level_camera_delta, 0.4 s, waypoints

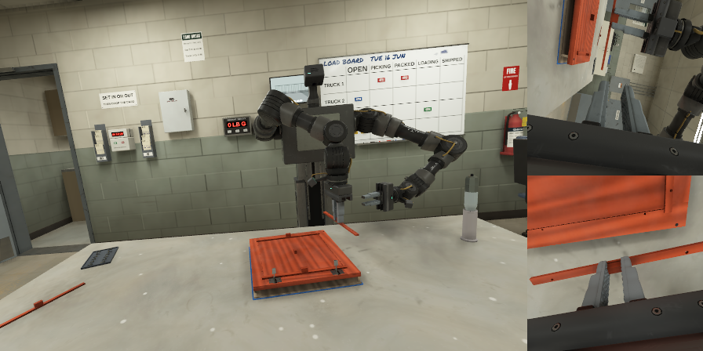R 230 303 808, 0 100 0, -17 0 98, 17. L 379 292 946, -94 0 -33, 0 -100 0, 18. Base. Camera 428, -1 16 99, 100 9 0

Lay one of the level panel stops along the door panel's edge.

R451525466500509500483 L500500500500500500500
